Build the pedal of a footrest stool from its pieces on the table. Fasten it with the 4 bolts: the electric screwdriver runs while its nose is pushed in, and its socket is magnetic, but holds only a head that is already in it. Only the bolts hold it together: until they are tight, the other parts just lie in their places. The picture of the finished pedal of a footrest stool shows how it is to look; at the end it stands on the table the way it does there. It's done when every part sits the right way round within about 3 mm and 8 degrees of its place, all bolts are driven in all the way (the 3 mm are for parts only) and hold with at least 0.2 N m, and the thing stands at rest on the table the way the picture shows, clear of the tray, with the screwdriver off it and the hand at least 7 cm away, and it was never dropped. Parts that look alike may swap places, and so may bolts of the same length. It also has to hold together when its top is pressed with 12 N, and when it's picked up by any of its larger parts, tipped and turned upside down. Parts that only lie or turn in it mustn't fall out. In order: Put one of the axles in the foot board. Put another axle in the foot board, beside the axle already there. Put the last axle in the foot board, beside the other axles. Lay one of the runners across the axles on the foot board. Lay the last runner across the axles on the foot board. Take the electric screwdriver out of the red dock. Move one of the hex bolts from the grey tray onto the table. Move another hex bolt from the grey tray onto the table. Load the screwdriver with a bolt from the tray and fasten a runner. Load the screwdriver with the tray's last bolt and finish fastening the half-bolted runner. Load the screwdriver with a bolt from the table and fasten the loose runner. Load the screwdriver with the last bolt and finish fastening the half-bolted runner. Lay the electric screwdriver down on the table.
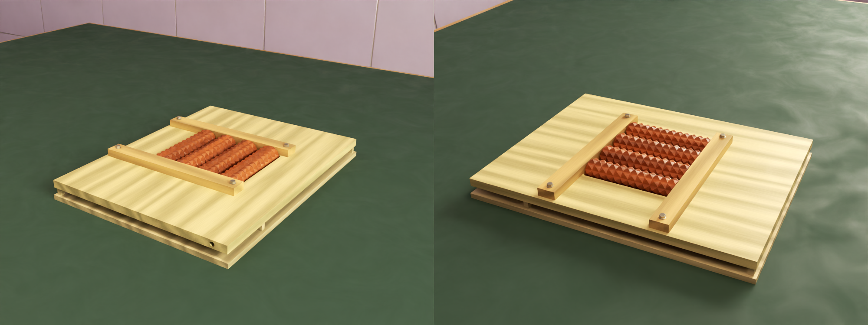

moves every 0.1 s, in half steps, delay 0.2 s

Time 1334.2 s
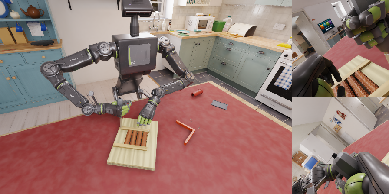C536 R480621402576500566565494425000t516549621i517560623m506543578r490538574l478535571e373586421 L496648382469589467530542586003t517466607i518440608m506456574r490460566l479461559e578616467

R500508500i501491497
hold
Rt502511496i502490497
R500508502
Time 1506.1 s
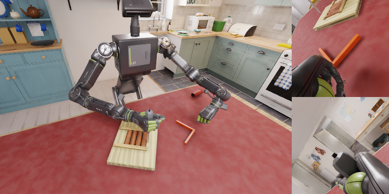C536 R522609363597491521520491402000t515551622i516561624m506543578r490538574l478536571e405619413 L596663406499600500583500555000t518458606i519447607m506455563r490457556l478459551e593616486

R536482566500492467500 L477480491504484519500
R538482567499490465500 L474488489506480524500
R536482566498490467500 L474494489507478526500
R534482564500490467500 L472496488507476526500
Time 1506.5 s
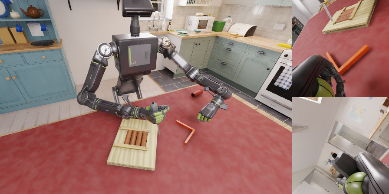C536 R529605376591468527523485404000t515551622i516561624m506543578r490538574l478536571e412628419 L592658405487599503577508564000t518458606i519447607m506455563r490457556l478459551e593615486

R533484562500492469500 L472496488505476525500
R529484551499494475500 L471496490505478525500
R521488539499494484500 L469498490505478525500
R510492522498496489500 L469498490505478525500
